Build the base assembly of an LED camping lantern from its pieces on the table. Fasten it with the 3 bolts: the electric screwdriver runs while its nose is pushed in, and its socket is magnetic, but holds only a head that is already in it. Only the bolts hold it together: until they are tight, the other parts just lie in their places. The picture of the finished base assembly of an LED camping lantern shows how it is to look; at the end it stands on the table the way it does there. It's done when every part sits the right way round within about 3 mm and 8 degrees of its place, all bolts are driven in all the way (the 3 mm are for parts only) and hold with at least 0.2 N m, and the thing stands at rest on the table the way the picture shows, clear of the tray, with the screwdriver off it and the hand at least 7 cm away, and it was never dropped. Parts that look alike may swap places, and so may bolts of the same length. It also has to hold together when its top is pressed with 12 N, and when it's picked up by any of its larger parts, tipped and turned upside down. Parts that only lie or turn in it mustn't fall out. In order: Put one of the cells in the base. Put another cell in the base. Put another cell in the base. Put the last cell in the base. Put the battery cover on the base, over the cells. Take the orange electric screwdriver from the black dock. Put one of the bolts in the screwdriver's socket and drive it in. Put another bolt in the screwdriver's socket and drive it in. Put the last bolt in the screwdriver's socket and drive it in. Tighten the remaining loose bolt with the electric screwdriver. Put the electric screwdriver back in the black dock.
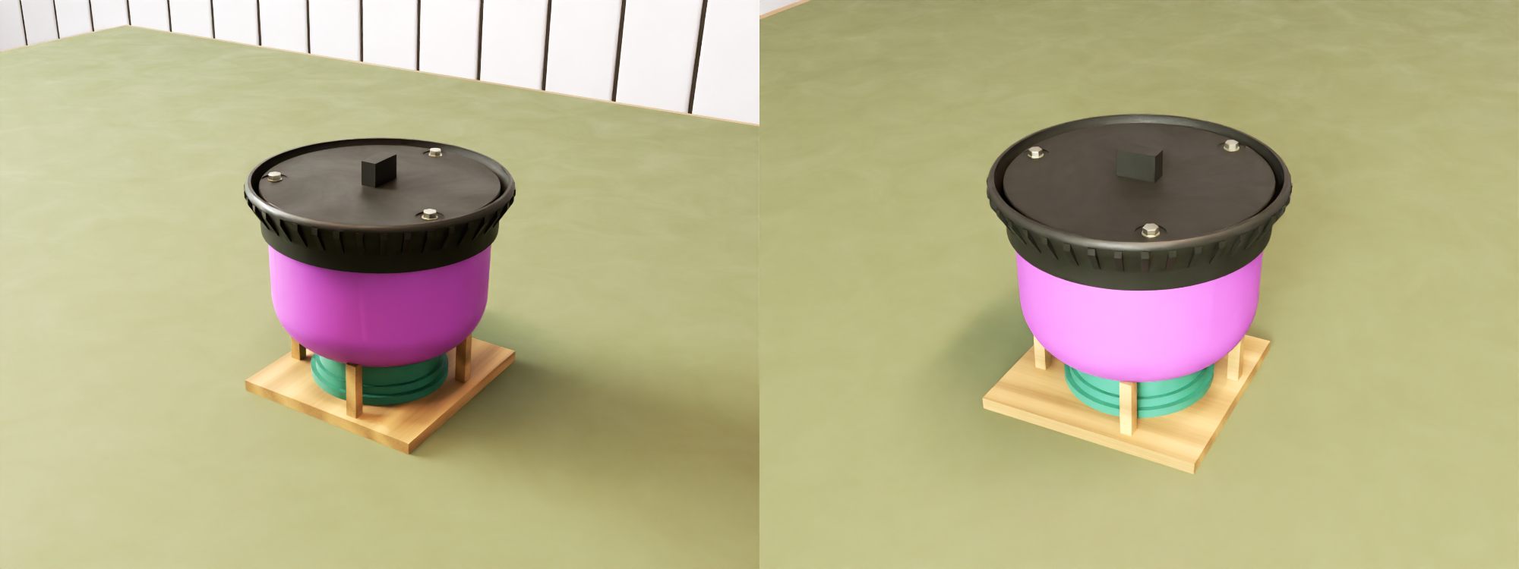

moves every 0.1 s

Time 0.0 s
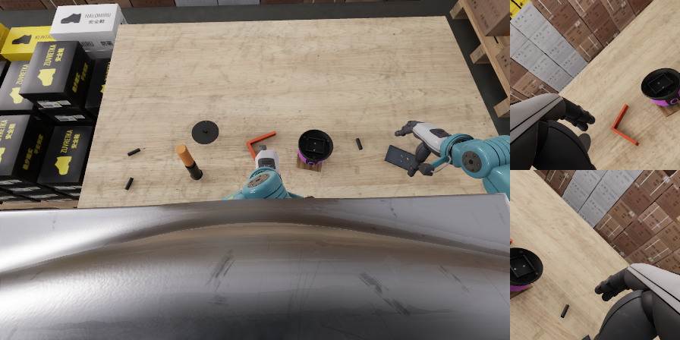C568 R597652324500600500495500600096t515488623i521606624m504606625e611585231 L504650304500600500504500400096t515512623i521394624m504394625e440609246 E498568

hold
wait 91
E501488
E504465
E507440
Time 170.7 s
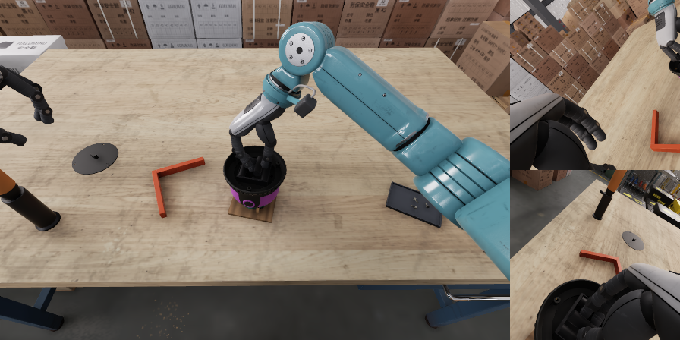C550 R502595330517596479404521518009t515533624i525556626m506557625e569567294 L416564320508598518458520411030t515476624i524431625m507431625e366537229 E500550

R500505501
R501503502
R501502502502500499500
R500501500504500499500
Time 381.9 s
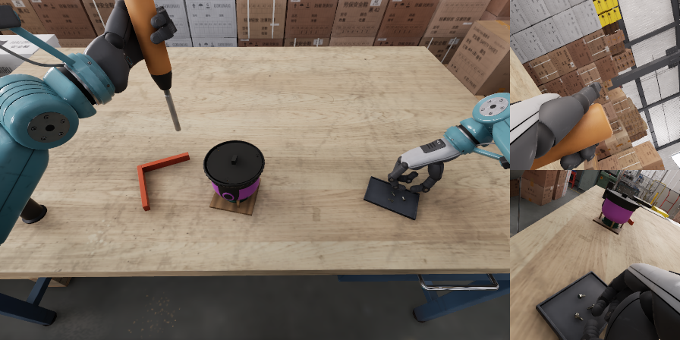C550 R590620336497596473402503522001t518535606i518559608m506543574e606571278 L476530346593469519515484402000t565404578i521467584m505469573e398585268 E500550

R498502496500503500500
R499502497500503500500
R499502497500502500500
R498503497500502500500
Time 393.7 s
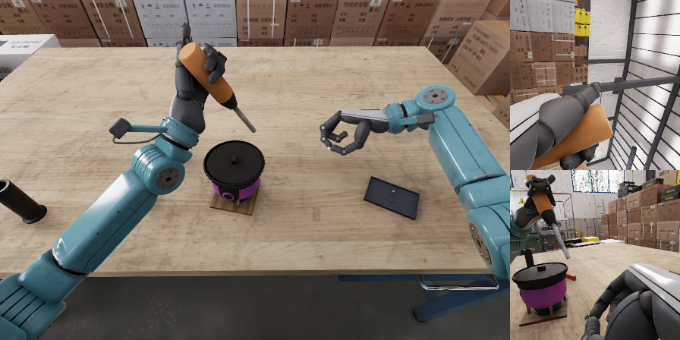C550 R540599351437562454431482570000t518539606i519552607m506543569e588576286 L490540344571429500506505400000t565404578i521468584m505470572e417598266 E500550

R464493515487509509500t499502499
R463493514487509509500 Li501501489
R463492514487508509500 Lm500498490
R464491514487508509500t500502499
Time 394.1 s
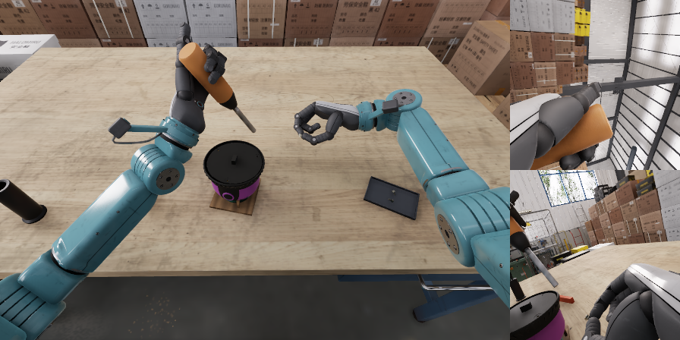C550 R524595357424544452442489581000t517539606i519552608m506543569e578576290 L490540344571429500506505400000t565404578i521469583m505471572e417598266 E500550

R465490514487508509500 Li501501488
R469488512488507508500
R474486510489506507500 Lm501497490
R483486507491505505500e496500501
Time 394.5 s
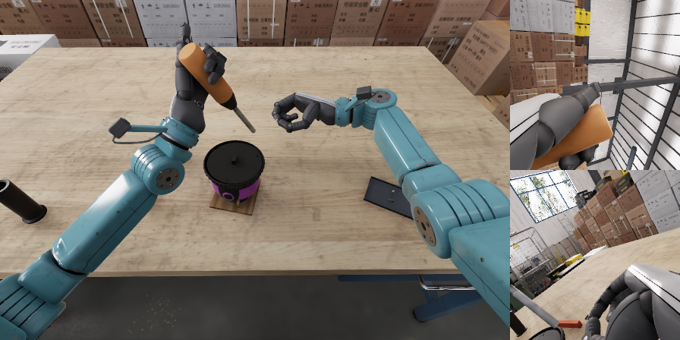C550 R512590362416528453450497587000t517539606i519552608m506543569e570575293 L490540344571429500506505400000t565404578i521470583m504471571e417598266 E500550

R491487503494504504500 Lm501497490
R497491501497502503500
R500496500498501501500
Li501500488
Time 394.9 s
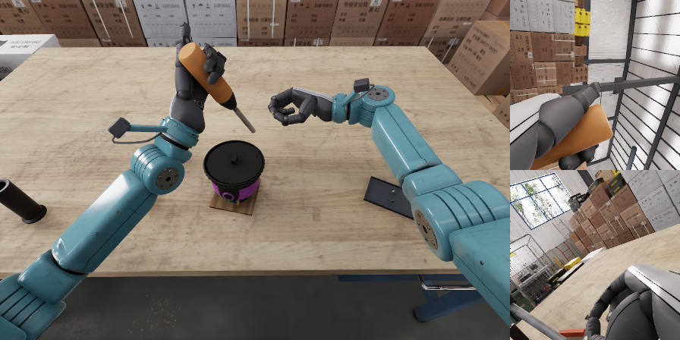C550 R510586362414522454453501588000t517539606i519552608m506543569e570575292 L490540344571429500506505400000t565404578i521470583m505471571e417598266 E500550

hold
hold
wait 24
Rt501502499
hold
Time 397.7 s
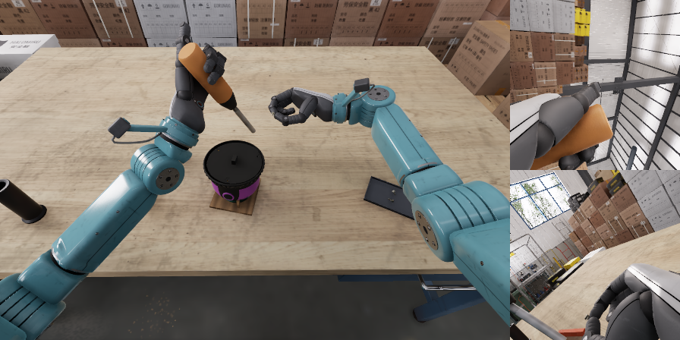C550 R510586362414522454453501588000t517539606i519552608m506543569e571575292 L490540344571429500506505400000t565404578i520470582m505471571e417598266 E500550

hold
hold
hold
hold
Rt500502499
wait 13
L502496502501500500500
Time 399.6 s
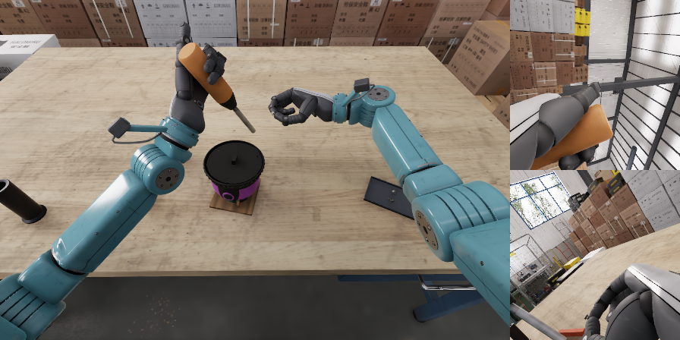C550 R510586362414522454453501588000t518539606i519552608m506543569e571575292 L490540344571429500506505400000t565404578i520470582m505471571e417598266 E500550

L507489507501500499500
L512484511
L514484513500500499500
L514487513
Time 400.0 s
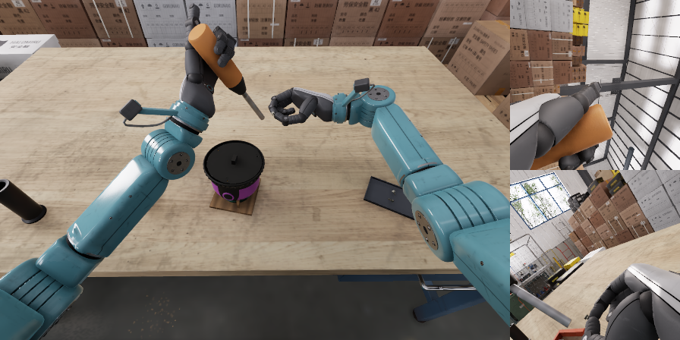C550 R510586362414522454453501588000t518539606i519552608m506543569e571575292 L495534349569428500505506400000t565404578i520470582m505471571e422596271 E500550

L514490511500500500500
L510493507
L505496503
R500499500
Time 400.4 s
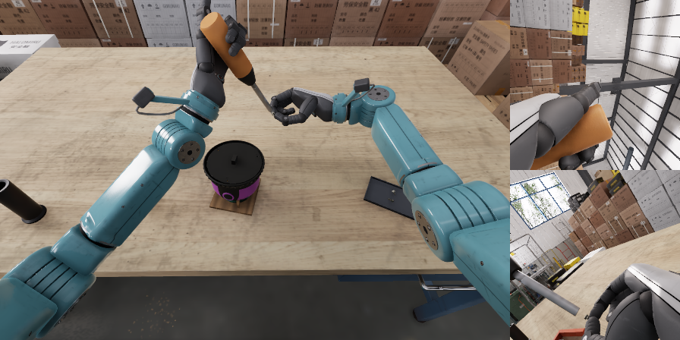C550 R510586362414522454453501588000t518539606i519552608m506543569e571575292 L498532351569428499505506400000t565404578i520470582m505471571e426594275 E500550

hold
hold
L500499500
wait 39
Rt500503498i501497498
R499498499t500507496i501493496
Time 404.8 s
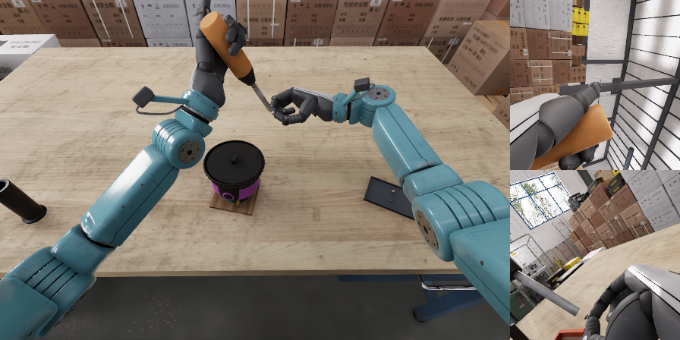C550 R510586362414522454453501588000t518539606i519552607m506543569e571575292 L498532351569428500505506400000t565404578i520470582m505471571e426594275 E500550

R498497499t501511494i502490494m500501498
R498497499t501512493i502489493m500500497
R498497499m500500497
R499498499i502489492m500500497
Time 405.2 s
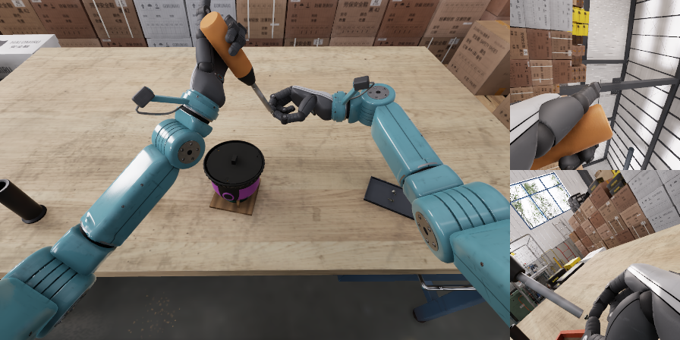C550 R509585362414522454453501588000t518539606i520551608m506544566e571576292 L498532351569428500505506400000t565404578i520470582m505471571e426594275 E500550

R500499499t501512493
Rm500501498
hold
Rm500501499
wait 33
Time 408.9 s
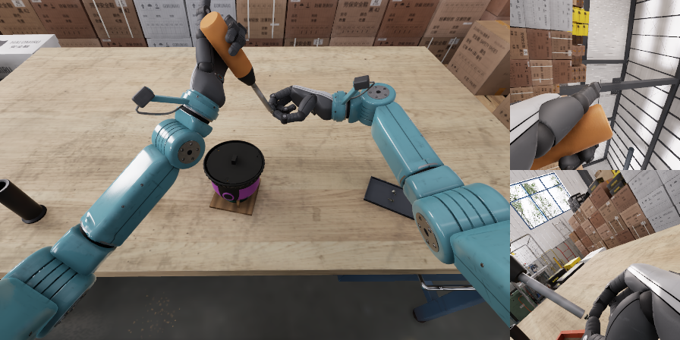C550 R509585362414522454453501588000t518539606i520551608m506545563e571576292 L498532351569428500505506400000t565404578i520470582m505471571e426594275 E500550

Ri502488492
Rt502512493
hold
hold
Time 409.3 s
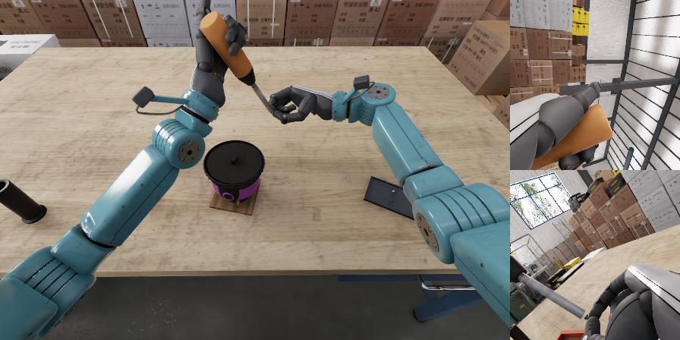C550 R509585362414522454453501588000t518539606i519551608m506545563e571576292 L498532351569428500505506400000t565404578i520470582m505471571e426594275 E500550

hold
hold
hold
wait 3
R499498500
